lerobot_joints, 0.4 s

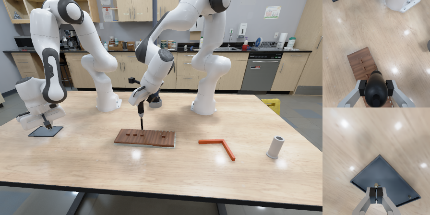R joints -14 16 -14 153 15 16 89, 390 -565 42, -7 4 -100, 74 -67 -7, 2. L joints 43 0 4 143 54 37 -112, 358 -28 203, -22 -48 -85, -91 42 0, 33. Camera 1050 144 532, -88 -8 -46, -9 100 -1
{"right_j1.pos": -14.4, "right_j2.pos": 16.2, "right_j3.pos": -14.0, "right_j4.pos": 153.4, "right_j5.pos": 15.1, "right_j6.pos": 15.8, "right_j7.pos": 89.4, "right_grip.pos": 2, "left_j1.pos": 43.5, "left_j2.pos": -0.1, "left_j3.pos": 3.7, "left_j4.pos": 142.7, "left_j5.pos": 54.2, "left_j6.pos": 37.4, "left_j7.pos": -112.1, "left_grip.pos": 41}

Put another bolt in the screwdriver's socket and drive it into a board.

{"right_j1.pos": -7.0, "right_j2.pos": 14.1, "right_j3.pos": -9.4, "right_j4.pos": 150.0, "right_j5.pos": 12.9, "right_j6.pos": 31.0, "right_j7.pos": 89.9, "right_grip.pos": 0, "left_j1.pos": 43.5, "left_j2.pos": -0.1, "left_j3.pos": 3.7, "left_j4.pos": 142.7, "left_j5.pos": 54.3, "left_j6.pos": 37.3, "left_j7.pos": -112.3, "left_grip.pos": 2}
